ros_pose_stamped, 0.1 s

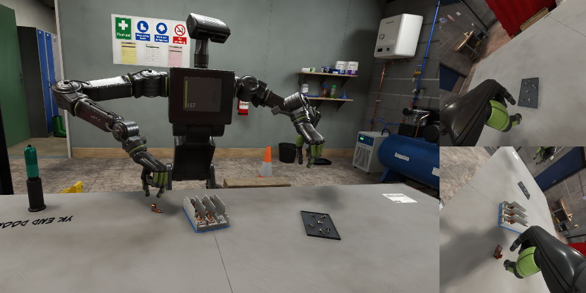R 423 -198 65, 23 -8 -97, 32 95 0, 11, tips 15 28 125, 15 65 125, 7 44 74, -10 41 66, -21 39 60. L 455 315 174, 0 0 -100, -97 -25 0, 11, tips 15 -28 125, 15 -65 126, 6 -44 74, -10 -40 65, -22 -39 59. Base. Camera 1237 -176 441, -94 22 -25, 21 98 6
right_pose: {position: {x: 0.4229, y: -0.1984, z: 0.0646}, orientation: {x: 0.163, y: 0.979, z: -0.021, w: 0.123}}
right_gripper: {position: 0.0112}
right_thumb: {thumb_x: 0.0154, thumb_y: 0.0283, thumb_z: 0.1246}
right_index: {index_x: 0.0151, index_y: 0.0653, index_z: 0.1253}
right_middle: {middle_x: 0.0067, middle_y: 0.0438, middle_z: 0.0738}
right_ring: {ring_x: -0.0098, ring_y: 0.0406, ring_z: 0.0659}
right_little: {little_x: -0.0213, little_y: 0.0389, little_z: 0.0597}
left_pose: {position: {x: 0.4548, y: 0.3154, z: 0.1745}, orientation: {x: 0.790, y: -0.613, z: 0.002, w: 0.001}}
left_gripper: {position: 0.0114}
left_thumb: {thumb_x: 0.0154, thumb_y: -0.0280, thumb_z: 0.1246}
left_index: {index_x: 0.0150, index_y: -0.0653, index_z: 0.1255}
left_middle: {middle_x: 0.0062, middle_y: -0.0436, middle_z: 0.0742}
left_ring: {ring_x: -0.0095, ring_y: -0.0402, ring_z: 0.0655}
left_little: {little_x: -0.0216, little_y: -0.0392, little_z: 0.0590}
base: {forward: 0.0000, left: 0.0000, turn_left: 0.000}

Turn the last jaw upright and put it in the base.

right_pose: {position: {x: 0.4229, y: -0.1985, z: 0.0673}, orientation: {x: 0.164, y: 0.986, z: -0.003, w: 0.031}}
right_gripper: {position: 0.0110}
right_thumb: {thumb_x: 0.0154, thumb_y: 0.0281, thumb_z: 0.1247}
right_index: {index_x: 0.0150, index_y: 0.0657, index_z: 0.1253}
right_middle: {middle_x: 0.0066, middle_y: 0.0437, middle_z: 0.0738}
right_ring: {ring_x: -0.0099, ring_y: 0.0407, ring_z: 0.0661}
left_pose: {position: {x: 0.4548, y: 0.3153, z: 0.1743}, orientation: {x: 0.790, y: -0.613, z: 0.002, w: 0.002}}
left_thumb: {thumb_x: 0.0154, thumb_y: -0.0277, thumb_z: 0.1247}
left_index: {index_x: 0.0149, index_y: -0.0658, index_z: 0.1255}
left_middle: {middle_x: 0.0061, middle_y: -0.0437, middle_z: 0.0744}
left_ring: {ring_x: -0.0095, ring_y: -0.0403, ring_z: 0.0655}
left_little: {little_x: -0.0215, little_y: -0.0392, little_z: 0.0591}
base: {forward: -0.0001, left: 0.0002, turn_left: 0.000}
